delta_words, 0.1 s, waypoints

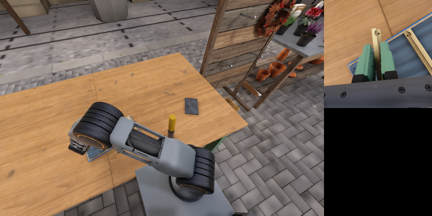R -398 694 362, -20 67 72, 98 8 20, 12. Base. Camera 774, 0 79 61, 100 0 0

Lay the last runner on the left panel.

R left 46 down 13 near 60 tipaway 3 ccw 21 tipright 3 close 3
